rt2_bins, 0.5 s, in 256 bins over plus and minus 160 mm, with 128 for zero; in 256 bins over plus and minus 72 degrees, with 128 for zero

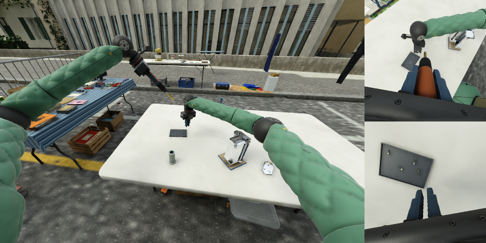R 943 88 103, -3 5 -100, 60 -80 -5, 10. L 808 255 480, 27 -55 -79, -90 -43 -1, 30. Base. Camera 155 18 676, 82 12 -56, 14 -99 0

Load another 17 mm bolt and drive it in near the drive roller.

0 130 148 89 124 126 118 232 128 128 128 128 128 128 255 128 128 128
